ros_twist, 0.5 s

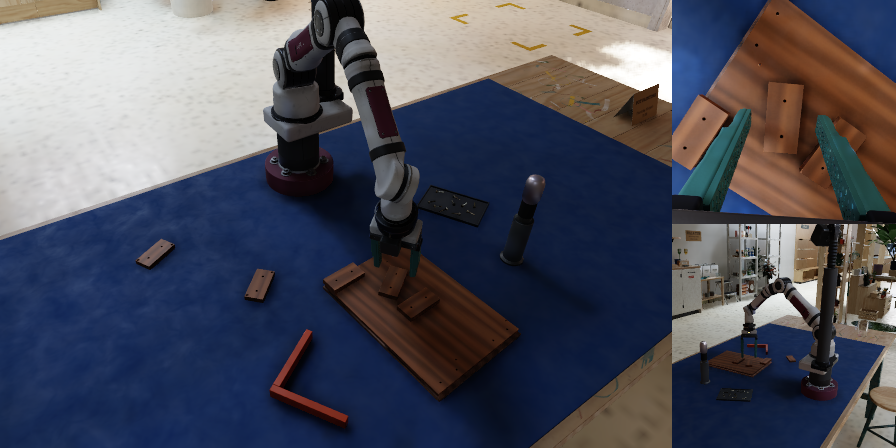R 429 -42 66, -15 21 -97, 82 57 0, 58. Camera 923 -510 741, -63 42 -65, 55 83 1

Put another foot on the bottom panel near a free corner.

twist: {linear: {x: 0.000, y: 0.000, z: -0.022}, angular: {x: 0.00, y: 0.00, z: 0.00}}
gripper: {position: 0.058}
